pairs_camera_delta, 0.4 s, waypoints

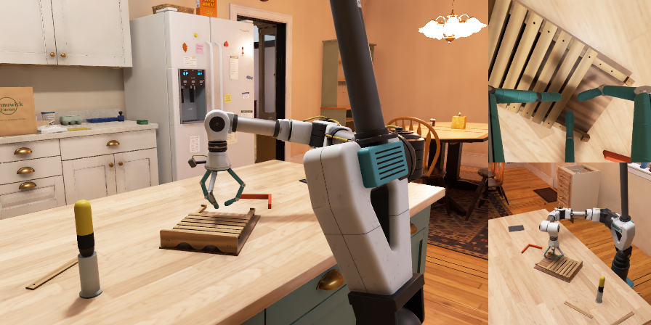R -80 162 1221, 1 98 20, 24 -20 95, 33, tips 0 -23 168, 20 11 167, -20 12 167. Base. Camera 446, -1 -98 -20

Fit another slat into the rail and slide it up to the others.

position x=+0 y=-21 z=-5 rotation rx=+0.0 ry=+0.0 rz=-0.1 grip=-1 thumb thumb_x=+0 thumb_y=+0 thumb_z=+0 index index_x=+0 index_y=+0 index_z=+0 middle middle_x=+1 middle_y=+1 middle_z=+0 | base forward=+0 left=+0 turn_left=+0.0
